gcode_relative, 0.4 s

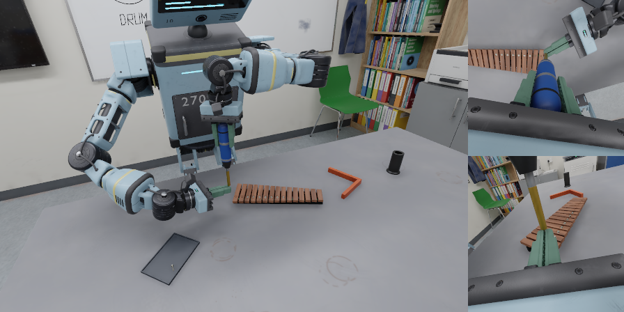R 407 -29 86, -17 98 -14, 98 17 0, 1. L 408 -21 260, -1 0 -100, -57 -82 0, 34. Base. Camera 1058 -186 585, -84 25 -49, 32 95 -7

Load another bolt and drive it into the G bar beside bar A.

T1 G91 G1 X0.0 Y0.0 Z0.0 A0.0 B0.0 C0.0 S0.0
T2 G91 G1 X0.0 Y0.0 Z0.0 A0.0 B0.0 C0.0 S19.8
